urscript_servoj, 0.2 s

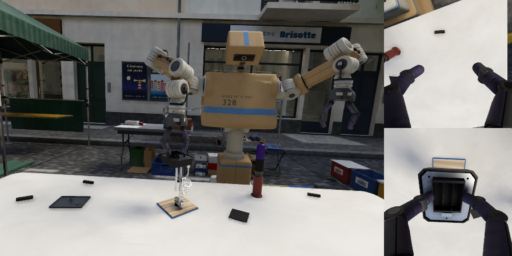R joints 114 33 -125 90 -66 18 16, 444 -306 212, 3 1 -100, -64 77 -1, 42, tips 0 -29 146, 0 29 146. L joints 136 46 -120 112 -84 29 45, 352 340 333, 0 0 -100, 26 97 0, 77, tips 0 47 146, 0 -46 146. Torso joints 538. Base. Camera 1158 -224 409, -99 -3 -14, -4 100 4
servoj([1.9894, 0.5696, -2.1864, 1.5762, -1.1572, 0.3146, 0.2834]) # right
rq_move(171) # right
set_thumb([0.000, -0.029, 0.146]) # right
set_index([0.000, 0.029, 0.146]) # right
servoj([2.3795, 0.8090, -2.0979, 1.9634, -1.4578, 0.5116, 0.7773]) # left
rq_move(100) # left
set_thumb([0.000, 0.047, 0.146]) # left
set_index([0.000, -0.046, 0.146]) # left
set_torso([0.538])
set_base([0.000, 0.000, 0.0000])

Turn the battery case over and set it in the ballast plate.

servoj([1.9897, 0.5695, -2.1860, 1.5768, -1.1575, 0.3164, 0.2836]) # right
rq_move(183) # right
set_thumb([0.000, -0.030, 0.146]) # right
set_index([0.000, 0.030, 0.146]) # right
set_thumb([0.000, 0.048, 0.146]) # left
set_index([0.000, -0.047, 0.146]) # left
